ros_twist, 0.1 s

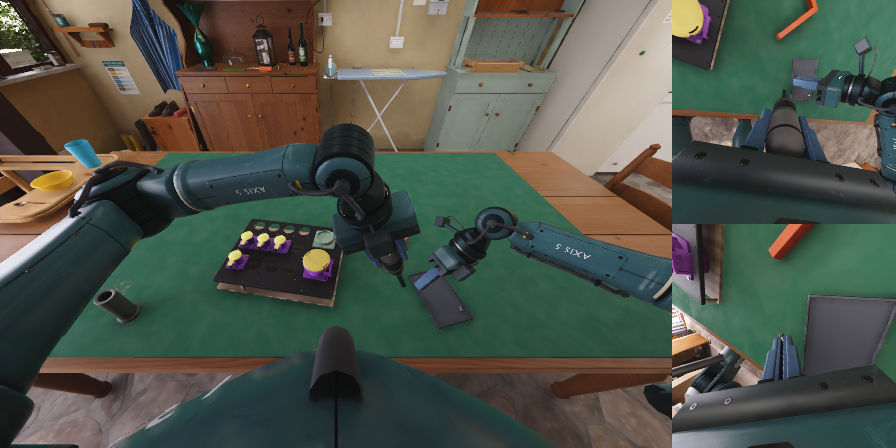R 398 -207 60, -12 49 -86, 44 -75 -49, 2. L 351 -92 230, 11 -40 -91, 4 -91 40, 35. Base. Head 0 44. Camera 112 0 539, 72 0 -70, 0 -100 0

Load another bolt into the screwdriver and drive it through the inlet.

right_twist: {linear: {x: -0.022, y: 0.019, z: 0.011}, angular: {x: 0.34, y: -0.50, z: 0.88}}
right_gripper: {position: 0.000}
left_twist: {linear: {x: 0.000, y: 0.000, z: 0.000}, angular: {x: 0.00, y: 0.00, z: 0.00}}
left_gripper: {position: 0.025}
cmd_vel: {linear: {x: 0.000, y: 0.000}, angular: {z: 0.00}}
head: {pan: 0.00, tilt: 0.00}
